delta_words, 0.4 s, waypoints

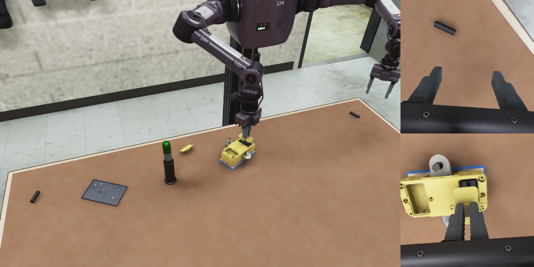R 183 874 1013, 0 100 0, 72 0 69, 7. L 788 811 1219, -7 99 -11, 85 0 -53, 68. Base. Camera 1736, -1 65 76, 100 1 0

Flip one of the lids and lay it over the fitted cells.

R right 1 down 22 away 5 close 7 L right 0 B500500500
